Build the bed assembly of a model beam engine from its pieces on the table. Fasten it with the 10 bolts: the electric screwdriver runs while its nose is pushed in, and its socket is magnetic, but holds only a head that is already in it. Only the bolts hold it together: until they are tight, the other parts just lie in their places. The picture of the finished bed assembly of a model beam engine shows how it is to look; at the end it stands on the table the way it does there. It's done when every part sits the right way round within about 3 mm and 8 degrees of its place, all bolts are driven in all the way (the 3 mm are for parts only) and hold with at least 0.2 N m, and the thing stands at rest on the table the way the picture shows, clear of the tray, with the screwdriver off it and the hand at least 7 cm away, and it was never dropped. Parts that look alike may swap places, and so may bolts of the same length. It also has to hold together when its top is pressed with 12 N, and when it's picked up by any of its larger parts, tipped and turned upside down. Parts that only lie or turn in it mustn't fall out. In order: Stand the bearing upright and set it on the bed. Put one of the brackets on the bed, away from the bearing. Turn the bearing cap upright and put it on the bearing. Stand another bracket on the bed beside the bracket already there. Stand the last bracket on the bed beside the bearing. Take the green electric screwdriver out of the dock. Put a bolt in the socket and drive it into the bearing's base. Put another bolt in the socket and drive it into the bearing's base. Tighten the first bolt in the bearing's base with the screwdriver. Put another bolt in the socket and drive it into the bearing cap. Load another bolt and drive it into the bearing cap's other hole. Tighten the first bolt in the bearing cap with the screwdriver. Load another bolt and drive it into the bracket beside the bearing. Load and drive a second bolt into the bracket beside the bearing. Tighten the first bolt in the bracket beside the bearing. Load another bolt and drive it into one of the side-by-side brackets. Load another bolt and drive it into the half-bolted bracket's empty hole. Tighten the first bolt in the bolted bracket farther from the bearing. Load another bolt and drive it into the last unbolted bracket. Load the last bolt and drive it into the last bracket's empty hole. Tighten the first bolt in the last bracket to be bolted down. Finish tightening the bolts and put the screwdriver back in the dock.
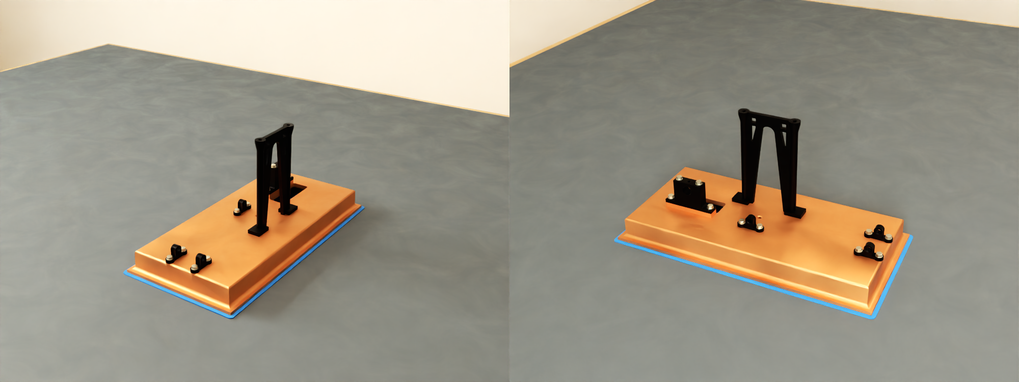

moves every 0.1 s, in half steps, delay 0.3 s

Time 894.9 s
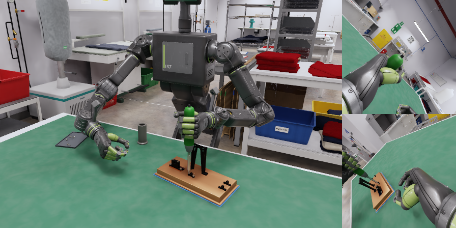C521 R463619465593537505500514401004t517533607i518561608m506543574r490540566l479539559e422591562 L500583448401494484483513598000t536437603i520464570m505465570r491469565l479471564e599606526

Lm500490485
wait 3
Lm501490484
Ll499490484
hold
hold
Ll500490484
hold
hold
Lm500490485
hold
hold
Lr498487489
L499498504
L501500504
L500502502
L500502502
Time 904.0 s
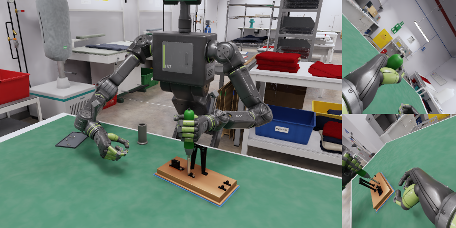C521 R462619465593537505500514401004t517533607i518561608m506543574r490540566l479539559e422591562 L499586447401494484483513598000t536437603i520464570m506465570r491470565l478471564e598607528

hold
hold
L502496502r498487489
L502494502m499490485l501490483
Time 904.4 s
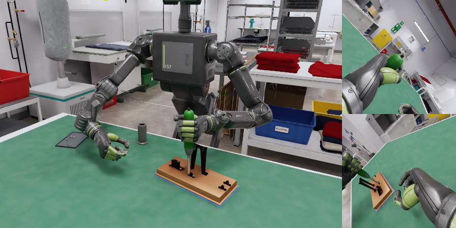C521 R463619465593537505500514401004t517533607i518561608m506543574r490540566l479539559e422591562 L499586447401495484483513598000t536437603i520464570m506465570r491470565l478471564e598607528

hold
hold
L500498502i501492487
L500500502r499487489
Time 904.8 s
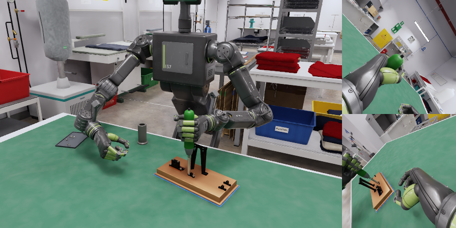C521 R463619465593537505500514401004t517533607i518561608m506543574r490540566l479539559e422591562 L499586447401494484483512598000t536437603i520464570m505465570r491469565l479471564e598607528

Lm500490484
hold
hold
Ll500490484
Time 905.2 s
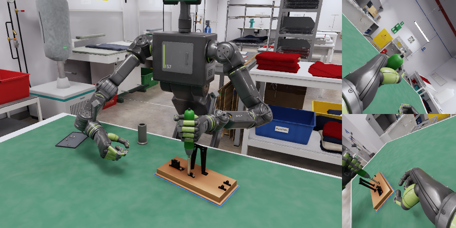C521 R463619465593537505500514401004t517533607i518561608m506543574r490540566l479539559e422591562 L499586447401494484483512598000t536437603i520464570m505465570r491469565l479471564e598607528

L502500502
hold
Lm500490485
hold
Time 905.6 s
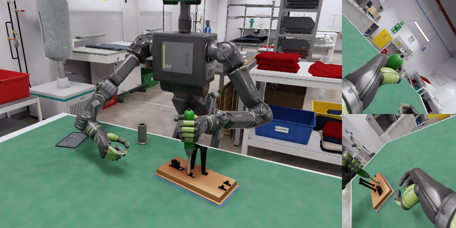C521 R462619465593537505500514401004t517533607i518561608m506543574r490540566l479539559e422591562 L499586447401495484483512598000t536437603i520464570m505465570r491469565l479471564e598607528

L500496500
L500494500e506492491
hold
hold
L501498504
